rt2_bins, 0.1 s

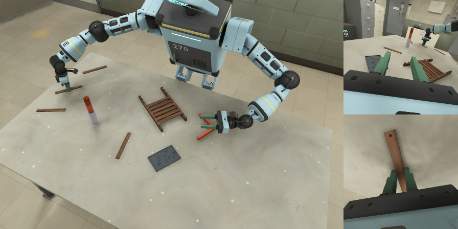R 470 -685 12, -1 0 -100, 66 75 -1, 20. L 473 238 166, 42 -91 0, -91 -42 0, 49. Base. Camera 1224 425 1118, -58 -28 -76, -43 90 0

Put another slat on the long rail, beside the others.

0 128 128 132 128 128 128 255 129 124 128 129 126 124 154 128 128 128
